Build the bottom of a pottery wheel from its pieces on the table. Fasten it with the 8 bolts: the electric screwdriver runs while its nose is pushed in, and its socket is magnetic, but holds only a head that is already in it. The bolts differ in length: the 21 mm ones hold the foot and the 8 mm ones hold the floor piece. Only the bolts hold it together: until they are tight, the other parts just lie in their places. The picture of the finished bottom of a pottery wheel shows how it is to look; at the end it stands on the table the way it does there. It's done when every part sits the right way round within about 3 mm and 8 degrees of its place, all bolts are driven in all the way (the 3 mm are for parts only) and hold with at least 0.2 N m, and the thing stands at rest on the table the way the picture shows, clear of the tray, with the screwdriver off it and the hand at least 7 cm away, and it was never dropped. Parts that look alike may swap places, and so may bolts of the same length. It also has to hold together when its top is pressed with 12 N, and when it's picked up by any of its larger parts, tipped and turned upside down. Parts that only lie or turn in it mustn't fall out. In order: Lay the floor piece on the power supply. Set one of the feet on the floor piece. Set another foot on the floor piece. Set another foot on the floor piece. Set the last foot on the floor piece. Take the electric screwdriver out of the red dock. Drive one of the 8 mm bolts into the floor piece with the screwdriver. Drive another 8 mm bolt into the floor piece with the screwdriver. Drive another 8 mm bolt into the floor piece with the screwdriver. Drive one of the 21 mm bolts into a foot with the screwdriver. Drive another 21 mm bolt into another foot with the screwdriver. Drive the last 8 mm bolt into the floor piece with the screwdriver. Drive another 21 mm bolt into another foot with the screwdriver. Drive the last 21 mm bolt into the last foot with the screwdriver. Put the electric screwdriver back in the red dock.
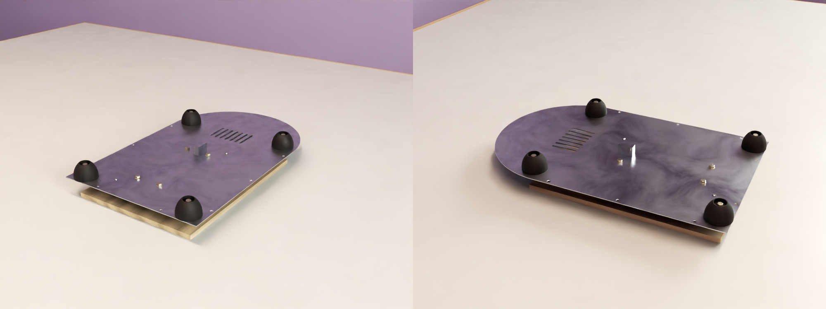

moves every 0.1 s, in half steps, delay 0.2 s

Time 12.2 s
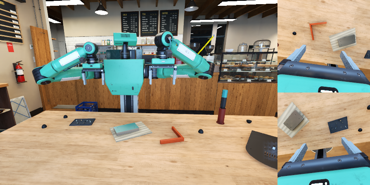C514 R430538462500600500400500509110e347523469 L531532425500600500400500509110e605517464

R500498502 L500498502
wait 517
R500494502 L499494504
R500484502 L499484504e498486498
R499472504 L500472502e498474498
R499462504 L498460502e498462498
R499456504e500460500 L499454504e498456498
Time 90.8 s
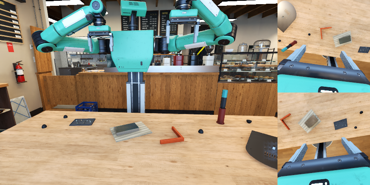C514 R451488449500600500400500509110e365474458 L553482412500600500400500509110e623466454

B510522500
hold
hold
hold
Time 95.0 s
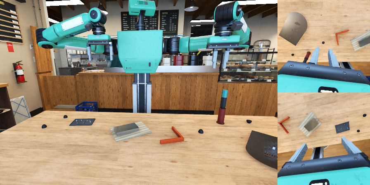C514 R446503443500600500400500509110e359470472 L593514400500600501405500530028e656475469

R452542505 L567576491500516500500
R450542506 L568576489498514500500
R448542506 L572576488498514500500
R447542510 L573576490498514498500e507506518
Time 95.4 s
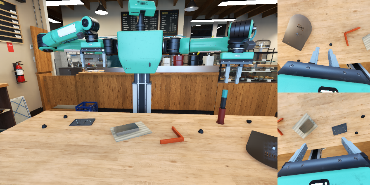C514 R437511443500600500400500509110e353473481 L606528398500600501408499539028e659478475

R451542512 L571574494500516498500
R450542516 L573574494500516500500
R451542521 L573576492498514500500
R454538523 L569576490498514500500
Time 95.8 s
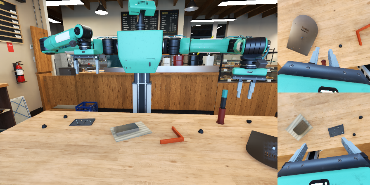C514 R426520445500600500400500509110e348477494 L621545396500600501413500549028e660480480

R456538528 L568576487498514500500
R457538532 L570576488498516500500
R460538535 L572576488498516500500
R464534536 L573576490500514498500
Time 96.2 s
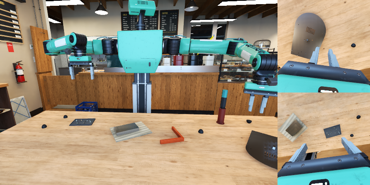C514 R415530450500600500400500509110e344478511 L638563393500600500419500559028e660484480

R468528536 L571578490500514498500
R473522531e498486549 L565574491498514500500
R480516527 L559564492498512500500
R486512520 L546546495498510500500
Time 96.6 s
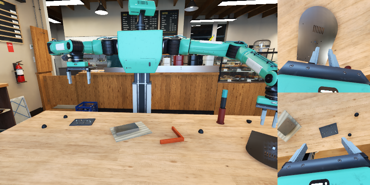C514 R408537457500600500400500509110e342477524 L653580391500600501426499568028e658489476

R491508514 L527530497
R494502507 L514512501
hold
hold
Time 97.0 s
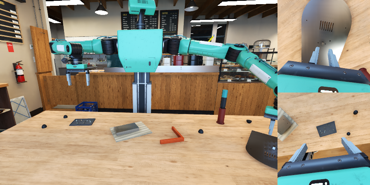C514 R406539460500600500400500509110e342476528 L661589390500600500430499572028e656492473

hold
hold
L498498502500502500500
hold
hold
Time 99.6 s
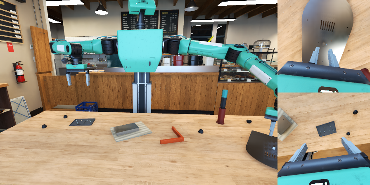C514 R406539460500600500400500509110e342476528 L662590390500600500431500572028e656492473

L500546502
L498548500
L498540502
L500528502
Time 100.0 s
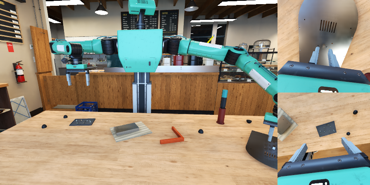C514 R406539460500600500400500509110e342476528 L661599390500600500431500572028e653497470

L500518502
L500510502
L500506502
hold
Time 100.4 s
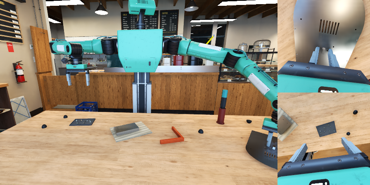C514 R406539460500600500400500509110e342476528 L661604390500600500431500572028e652500468

hold
L500496502500498498472
hold
L500498502500500500500
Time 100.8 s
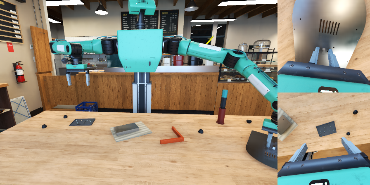C514 R406539460500600500400500509110e342476528 L662605390500600500431500572028e651500468

hold
hold
R500500502
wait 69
L500494502
L498488502
L498474500
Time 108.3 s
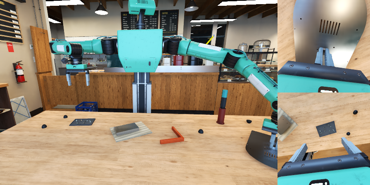C514 R406539460500600500400500509110e342476528 L662604390500600500430500572008e651500468

L498454500
L496436501
L489428506498502500500
L467438514500516500500e518464520
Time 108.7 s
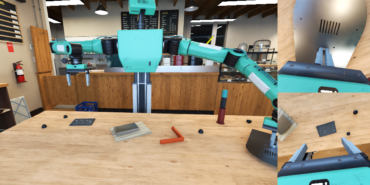C514 R406539460500600500400500509110e342476528 L661601390500600501431500572008e653498469

L434458523500540500500
L408478530500558500500
L397490534500562500500
L396494532502560500500
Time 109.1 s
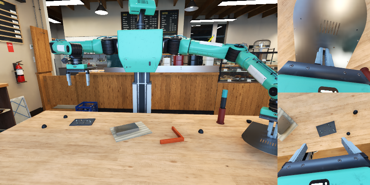C514 R406539460500600500400500509110e342476528 L655589392500600500441500580008e657491475

L395496534502560500500
L396498532500560500500
L397496532500560502500e495500487
L397494532500560502500
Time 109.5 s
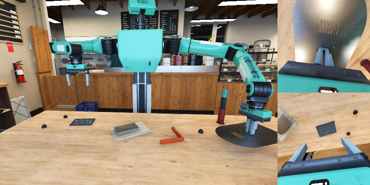C514 R406539460500600500400500509110e342476528 L633588398501600500482500598008e658490477

L397494532500558500500
L396496532500558500500
L398496530500560500500
L397494532500560500500
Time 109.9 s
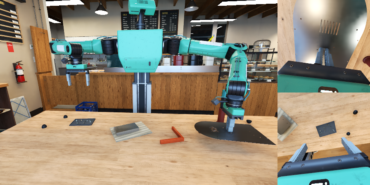C514 R406539460500600500400500509110e342476528 L612588405500600500525500597008e657491474

L397494534500560500500
L397494534500558500500e470514455
L397492534500558500500
L398492530500558500500
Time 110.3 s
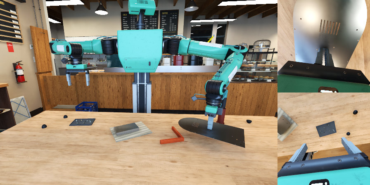C514 R406539460500600500400500509110e342476528 L588588412500600500568500573008e651495466

L399496533500560500500
L401498535500560502500
L401496537500558502500
L401494537500558500500e439518439
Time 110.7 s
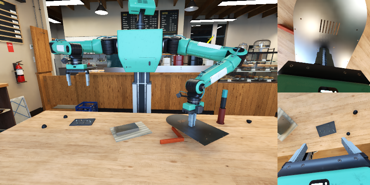C514 R406539460500600500400500509110e342476528 L567588418500600500593500537008e643500456

L399494536500560500500
L401496533500560500500
L402496531500558502500
L401498533500558502500
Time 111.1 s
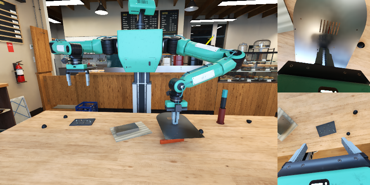C514 R406539460500600500400500509110e342476528 L549588424500600500600500500008e634503446

L401500535500558500500
L401498535500560500500
L401496533498560502500
L402494531498560502500
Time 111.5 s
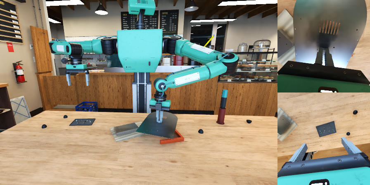C514 R406539460500600500400500509110e342476528 L528588431500600501591500458008e617507435

L400492531500560500500e392498460
L403496527500556500500
L416510524500550502500
L439522520500538502500
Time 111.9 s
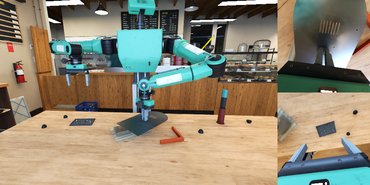C514 R405539460500600500400500509110e342476528 L507588437501600500564500423008e595508426

L467528512500520502500
L489526506
L500520500
L502508500
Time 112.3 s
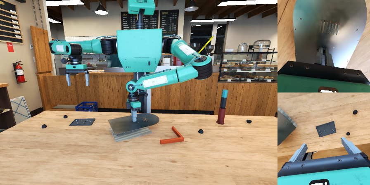C514 R405539460500600500400500509110e342475528 L493593441501600500540500408008e580511423

hold
hold
L502496502
hold
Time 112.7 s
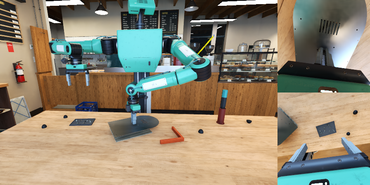C514 R405539460500600500400500509110e342475528 L492596441500600500540500408008e579512424

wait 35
L502498500
L502500502
L502504502
L502506502
L502506502
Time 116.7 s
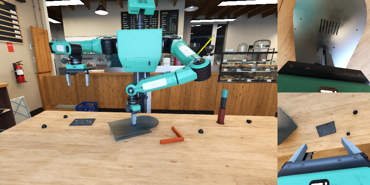C514 R405539460500600500400500509110e342475528 L492596441500600500540500408008e579513424

L502504502
L502504500
L504504501
L502504500
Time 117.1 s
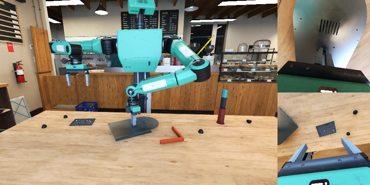C514 R405539460500600500400500509110e342475528 L492598441500600500540500408008e579514424

L502504500
L502494502
hold
hold
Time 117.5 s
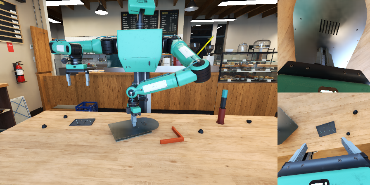C514 R406539460500600500400500509110e342475528 L493600441500600500540500408008e579514425

hold
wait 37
L502498500
hold
L504500503
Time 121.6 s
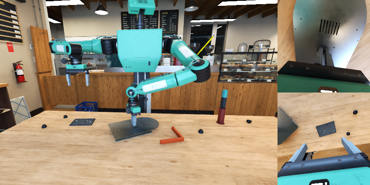C514 R405539460500600500400500509110e342475528 L493599441500600500540500408008e579514424

L504500503
hold
L502498502
L502500502
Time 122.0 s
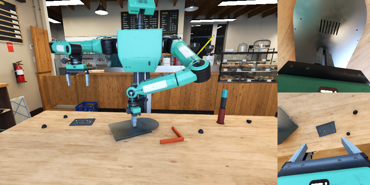C514 R405539460500600500400500509110e342475528 L493600441500600500540500408008e579514425

hold
hold
hold
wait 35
L502502500500500500521
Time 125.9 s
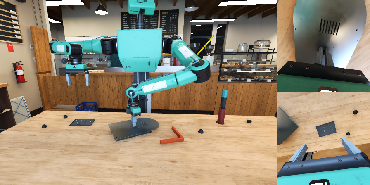C514 R405539460500600500400500509110e342475528 L493600441500600500540500408008e579515425

hold
hold
hold
hold
hold
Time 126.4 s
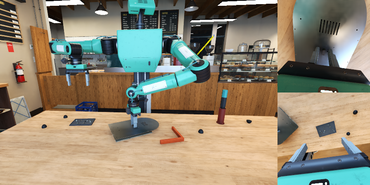C514 R405539460500600500400500509110e342475528 L493600441501600500540500408029e579515425

hold
hold
hold
hold
hold
L502498502
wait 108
R502500502500500500460 L502496500
R499502506500502500460 L502490500
R492506509500504500460 L502478500
R487514512500504500464 L504462501
R480524516500506500500 L512450500500498500518
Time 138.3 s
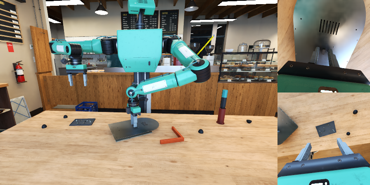C514 R405540461500600500401500510071e342475528 L493599441500600500540500408029e579514424

R473532521500510500500 L531444498500492500500
R467538524500512502500 L556452497500484500500
R462542527500514502500 L582474496500476500500
R458546528500514500500 L599494496500470500500
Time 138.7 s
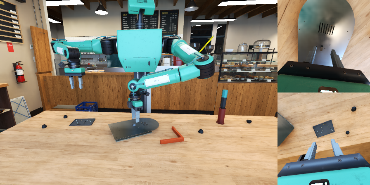C514 R399547464500600500401500517046e343473536 L498588440500600500545500411047e586508423

R458548528498514500500 L606504493500468500500
R458550528500514500500 L604506491500470500500
R457548530500514500500 L600504490500470500500
R456546528500514502500 L600502490500470500500
